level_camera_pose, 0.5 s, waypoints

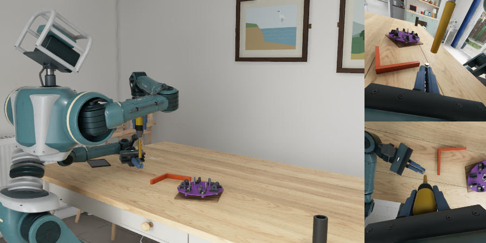R -186 297 1876, 0 100 1, 95 0 -33, 36. L -191 478 1898, 44 24 -87, -89 -2 -46, 4. Base. Camera 543, 0 14 99, 100 0 0
R453574719500600501595500467036 L452619724544524413411498454004 B500500500

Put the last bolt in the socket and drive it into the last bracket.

R452576720500600501595500467000 L453616724544522413411500455000
